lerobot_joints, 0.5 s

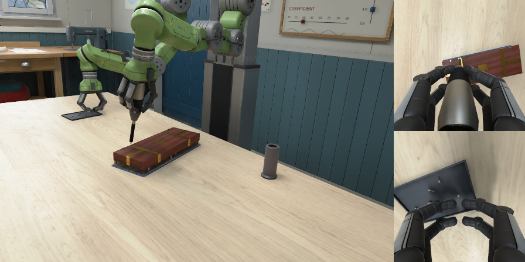R joints 11 -1 31 77 58 -135 -128, 494 -248 17, 2 12 -99, -98 18 0, 7, tips 18 -12 130, 18 12 130, -18 12 130, -18 -12 130. L joints 19 21 66 18 68 -139 44, 592 307 180, 1 -25 -97, -100 -8 1, 14, tips 19 15 145, 18 -16 145, -18 -12 144, -18 12 144. Torso joints 685. Base. Camera 1059 1119 423, -62 -71 -32, -76 64 5
{"right_j1.pos": 11.1, "right_j2.pos": -1.4, "right_j3.pos": 31.2, "right_j4.pos": 76.9, "right_j5.pos": 57.8, "right_j6.pos": -135.4, "right_j7.pos": -128.1, "right_grip.pos": 6, "right_thumb_x.pos": 18.3, "right_thumb_y.pos": -11.7, "right_thumb_z.pos": 130.1, "right_index_x.pos": 18.4, "right_index_y.pos": 11.7, "right_index_z.pos": 130.2, "right_middle_x.pos": -18.4, "right_middle_y.pos": 12.1, "right_middle_z.pos": 130.5, "right_ring_x.pos": -18.4, "right_ring_y.pos": -12.1, "right_ring_z.pos": 130.4, "left_j1.pos": 18.8, "left_j2.pos": 21.2, "left_j3.pos": 65.9, "left_j4.pos": 17.6, "left_j5.pos": 68.0, "left_j6.pos": -139.2, "left_j7.pos": 43.6, "left_grip.pos": 11, "left_thumb_x.pos": 18.6, "left_thumb_y.pos": 14.5, "left_thumb_z.pos": 145.0, "left_index_x.pos": 18.4, "left_index_y.pos": -15.8, "left_index_z.pos": 145.1, "left_middle_x.pos": -18.4, "left_middle_y.pos": -12.4, "left_middle_z.pos": 144.3, "left_ring_x.pos": -18.4, "left_ring_y.pos": 12.1, "left_ring_z.pos": 144.3, "t1.pos": 684.9, "forward.pos": 0.0, "left.pos": 0.0, "turn_left.pos": 0.0}

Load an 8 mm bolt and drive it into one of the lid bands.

{"right_j1.pos": 11.1, "right_j2.pos": -1.5, "right_j3.pos": 31.2, "right_j4.pos": 76.9, "right_j5.pos": 57.8, "right_j6.pos": -135.4, "right_j7.pos": -128.2, "right_grip.pos": 6, "right_thumb_x.pos": 18.3, "right_thumb_y.pos": -11.0, "right_thumb_z.pos": 130.1, "right_index_x.pos": 18.4, "right_index_y.pos": 11.2, "right_index_z.pos": 130.1, "right_middle_x.pos": -18.4, "right_middle_y.pos": 12.5, "right_middle_z.pos": 130.5, "right_ring_x.pos": -18.4, "right_ring_y.pos": -11.9, "right_ring_z.pos": 130.4, "left_j1.pos": 18.6, "left_j2.pos": 20.3, "left_j3.pos": 65.8, "left_j4.pos": 18.3, "left_j5.pos": 67.4, "left_j6.pos": -138.4, "left_j7.pos": 43.1, "left_grip.pos": 0, "left_thumb_x.pos": 16.6, "left_thumb_y.pos": -4.5, "left_thumb_z.pos": 135.8, "left_index_x.pos": 21.4, "left_index_y.pos": 12.1, "left_index_z.pos": 131.1, "left_middle_x.pos": -15.4, "left_middle_y.pos": 11.6, "left_middle_z.pos": 131.4, "left_ring_x.pos": -15.4, "left_ring_y.pos": -10.9, "left_ring_z.pos": 131.3, "t1.pos": 685.0, "forward.pos": 0.0, "left.pos": 0.0, "turn_left.pos": 0.0}
